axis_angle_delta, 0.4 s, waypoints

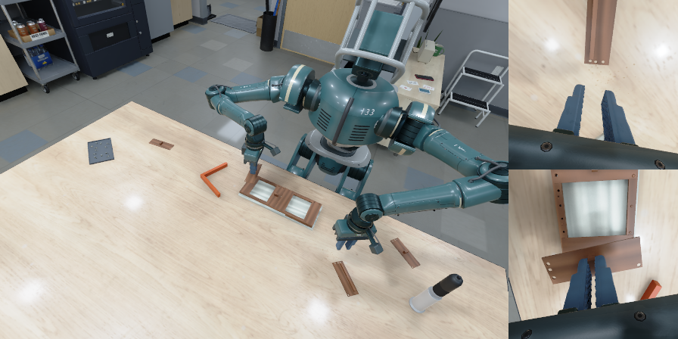R 308 -235 860, 0 6 -100, 98 21 1, 7. L 423 170 842, 0 -1 -100, 58 -81 1, 22. Base. Camera 978 73 1612, -64 -29 -71, -49 87 9

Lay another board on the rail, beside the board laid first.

right position: 0.5 7.2 -2.5; rotation: 0.13 0.04 -0.99 9.6; gripper: 0.0
left position: 3.0 3.3 -2.8; rotation: 0.02 -0.03 1.00 8.6
base: 0.0 0.0 0.0
